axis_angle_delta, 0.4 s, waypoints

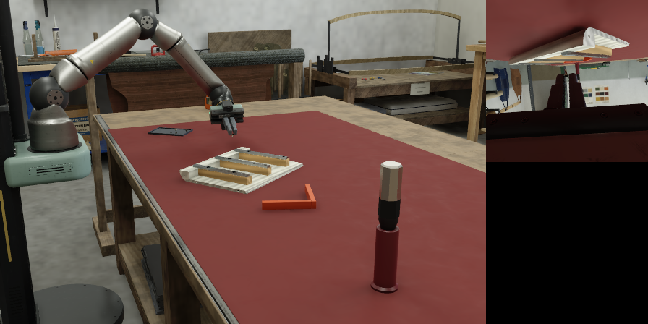R 588 -126 83, -13 -91 -39, 99 -14 0, 6. Base. Camera -31 -1828 496, 34 90 -28, 93 -36 -2

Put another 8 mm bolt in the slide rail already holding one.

position: 1.4 -7.4 -1.2; rotation: -0.78 0.04 0.63 15.9; gripper: 0.0
